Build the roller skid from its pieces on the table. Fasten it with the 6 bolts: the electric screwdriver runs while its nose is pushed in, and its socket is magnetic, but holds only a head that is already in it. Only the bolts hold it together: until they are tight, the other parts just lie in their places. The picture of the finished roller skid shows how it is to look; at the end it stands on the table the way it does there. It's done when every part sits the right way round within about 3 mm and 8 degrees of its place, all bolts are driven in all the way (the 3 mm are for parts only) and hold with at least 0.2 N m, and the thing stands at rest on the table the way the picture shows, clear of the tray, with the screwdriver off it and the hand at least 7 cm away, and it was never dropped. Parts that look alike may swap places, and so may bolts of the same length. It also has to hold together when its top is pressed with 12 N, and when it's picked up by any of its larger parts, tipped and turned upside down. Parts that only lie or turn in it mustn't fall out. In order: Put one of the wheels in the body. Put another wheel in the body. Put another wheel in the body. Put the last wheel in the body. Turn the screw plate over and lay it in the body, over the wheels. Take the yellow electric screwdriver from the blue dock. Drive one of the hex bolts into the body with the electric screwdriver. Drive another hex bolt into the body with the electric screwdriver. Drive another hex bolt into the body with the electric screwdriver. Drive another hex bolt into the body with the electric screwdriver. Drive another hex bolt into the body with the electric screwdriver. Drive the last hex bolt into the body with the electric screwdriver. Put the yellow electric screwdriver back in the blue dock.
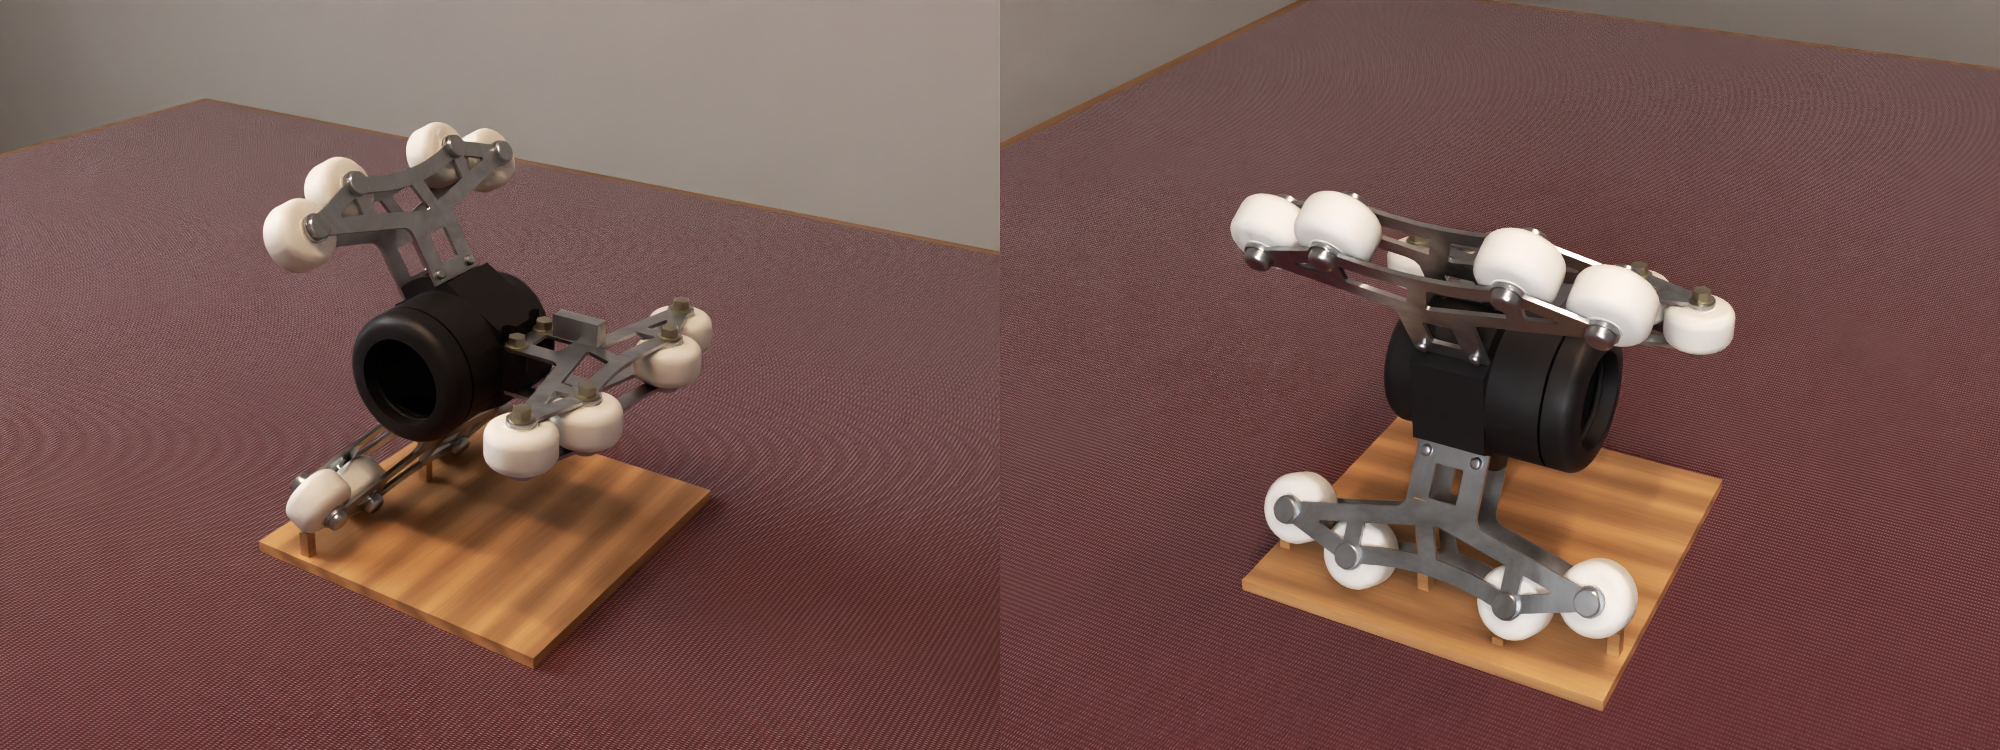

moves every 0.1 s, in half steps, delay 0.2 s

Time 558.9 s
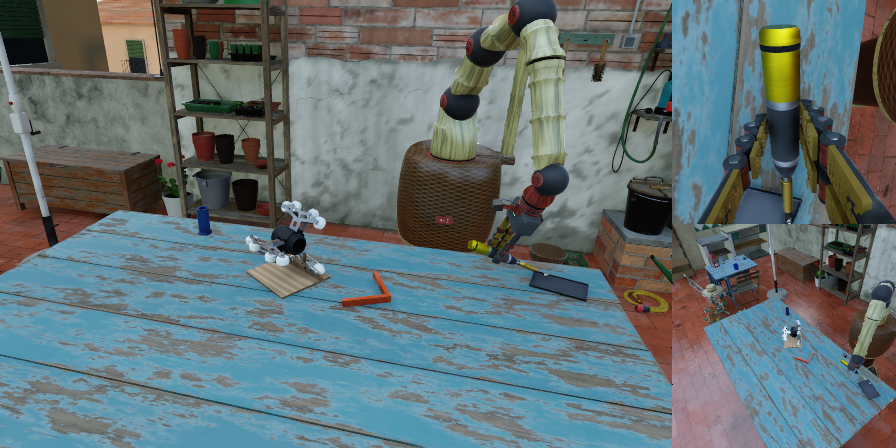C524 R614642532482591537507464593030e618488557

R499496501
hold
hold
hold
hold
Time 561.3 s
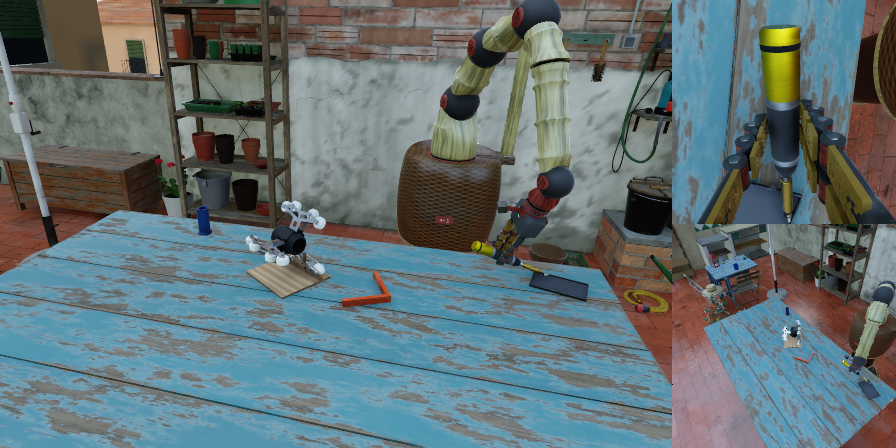C524 R618643533482591537507464593030e621489557

R510500505
R508498503
R506498500
R504498502
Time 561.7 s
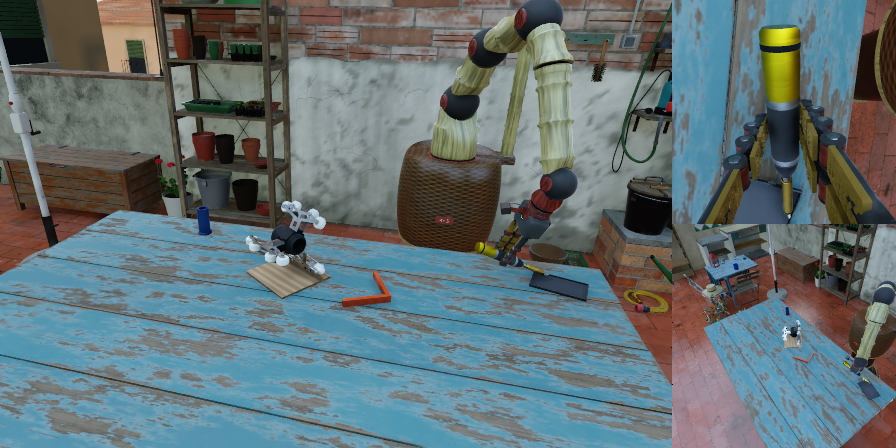C524 R620644533482591537507464593030e622490557

R503498503
hold
R503496503
R503496503
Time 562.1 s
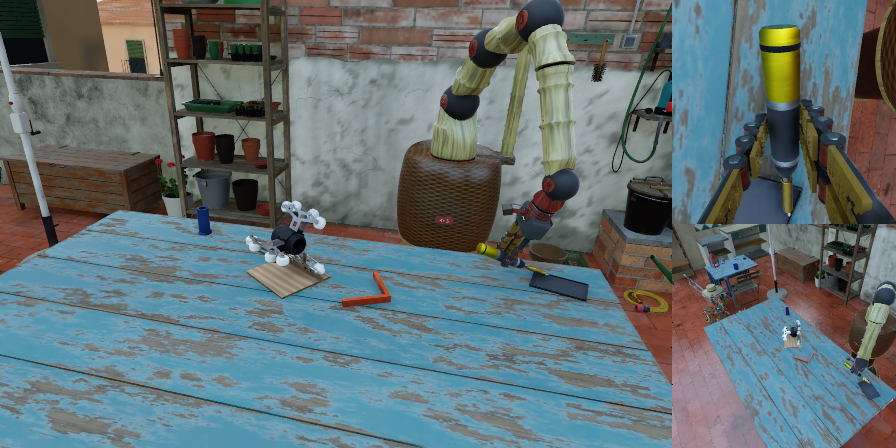C524 R621645533482591537507464593030e623490557

R503498503
hold
R501496501
hold
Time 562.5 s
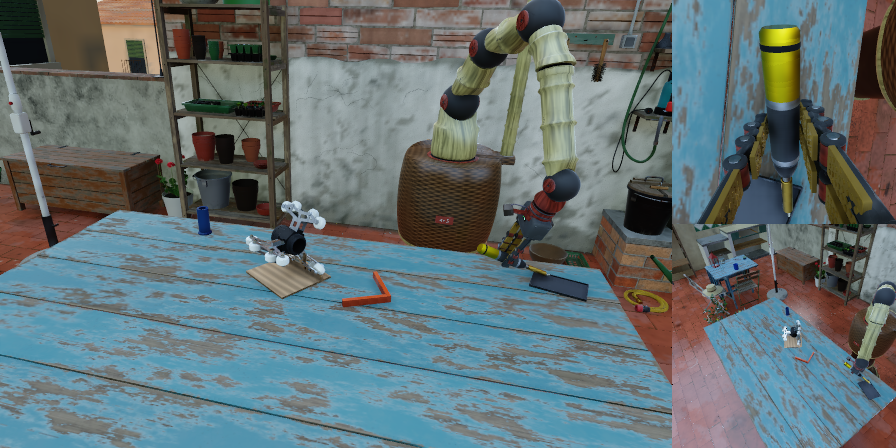C524 R622645533482591537507464593030e624491556

R503496503
hold
R503496503
hold
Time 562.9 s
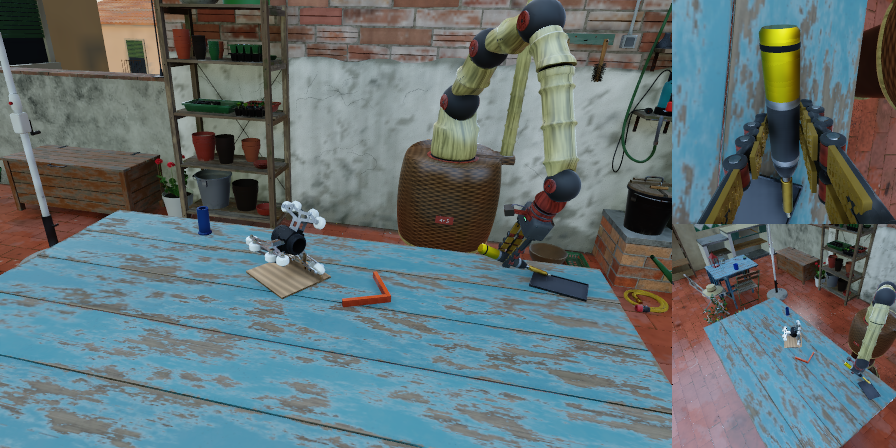C524 R622645533482591537507464593030e624491556

R501496501
R501496501
R503492503
R501488504
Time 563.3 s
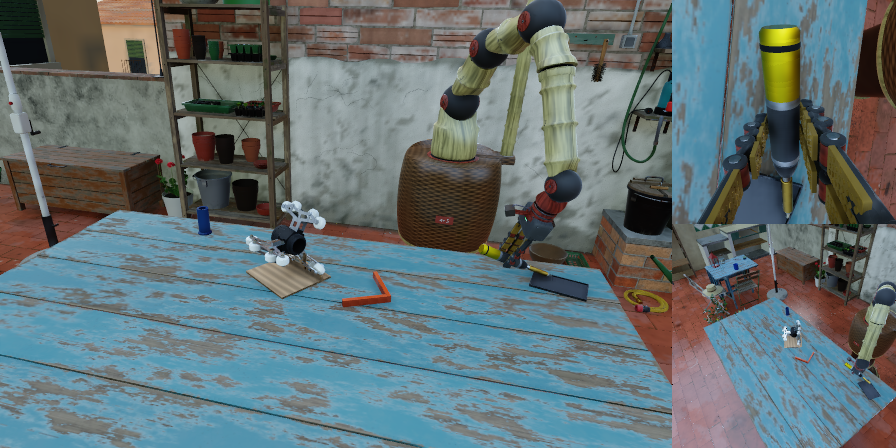C524 R623646533482591537507464593030e624491556

R500480503
R499474501
R499472501
R497476503
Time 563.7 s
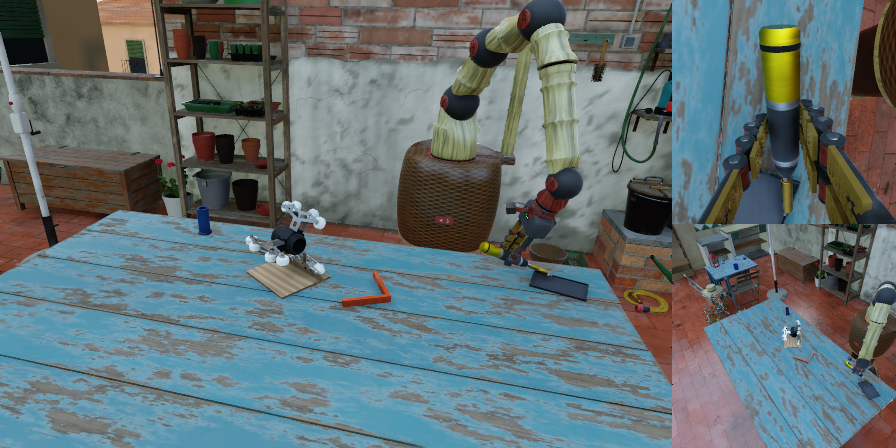C524 R623643533482591537507464593030e624489558

R499484501
R500490503
R500494503
hold
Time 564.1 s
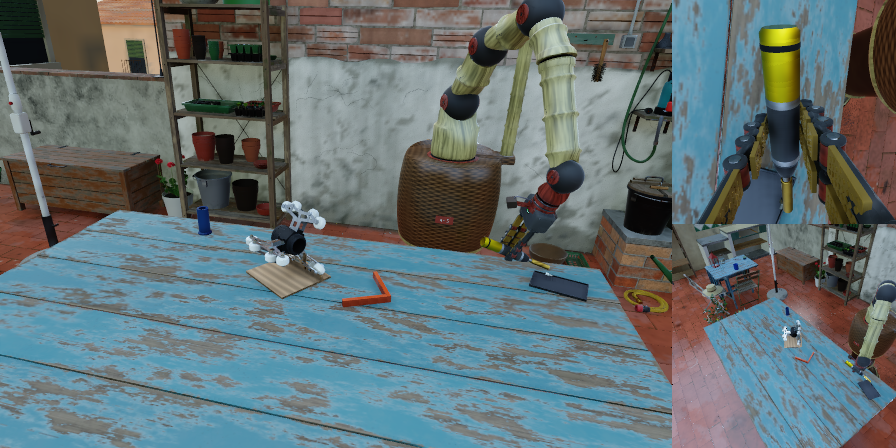C524 R623640533482591537507464593030e624487559

hold
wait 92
R498488504
R495482510494504500500
R491482519489508500500
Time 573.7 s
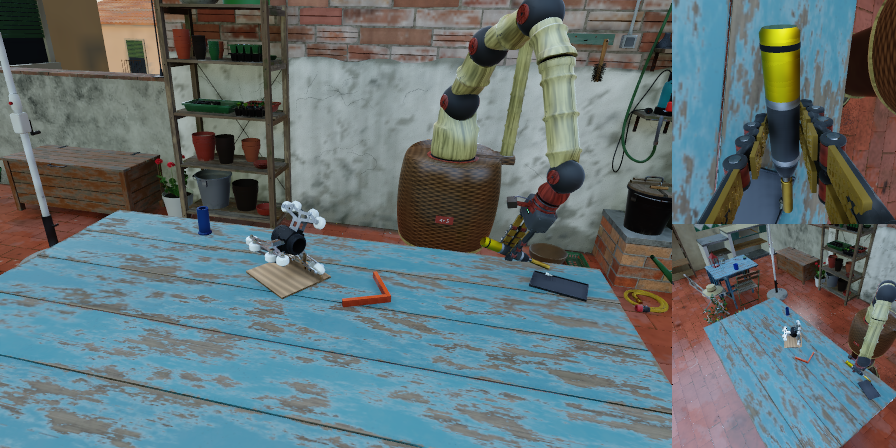C524 R623639534482591537507464593030e624486560

R486484529483512499500
R486488538480514502500
R487492539477516502500
R487496542476516503500
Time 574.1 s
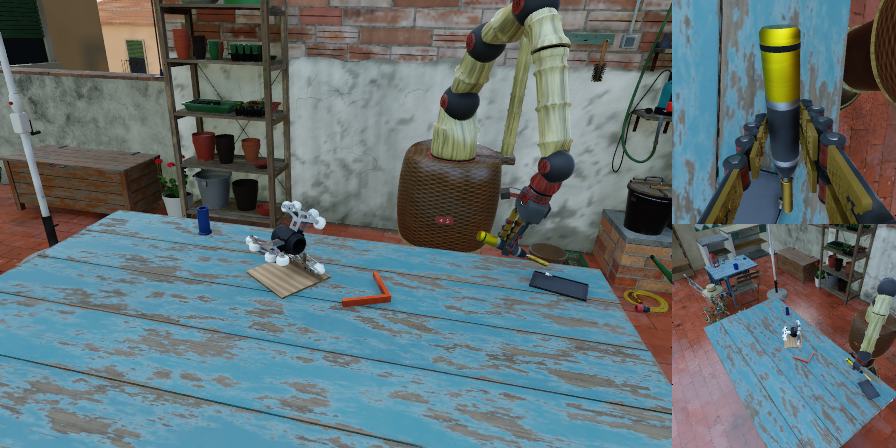C524 R621637539484595527515475596030e621479567

R487498539477516505500e500476527
R489502535481514503500
R493504525486512502500
R496508517491506502500
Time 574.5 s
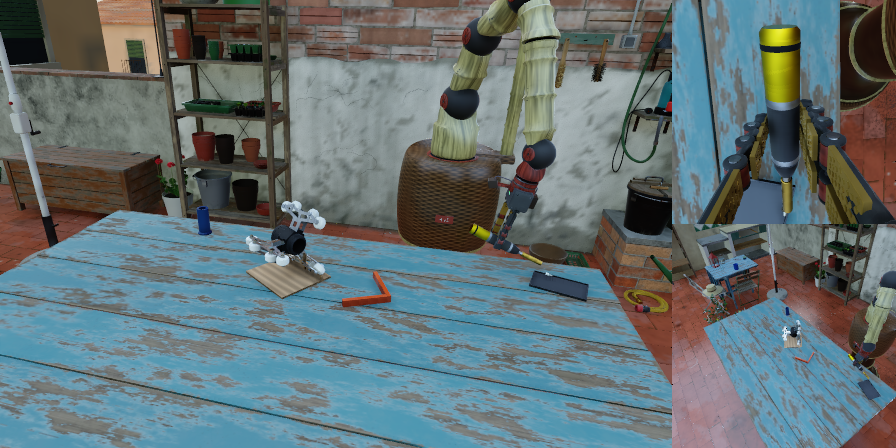C524 R619638547484598512526492596030e621473574

R498508507
R499506501500500500500
R500504500
R500502500
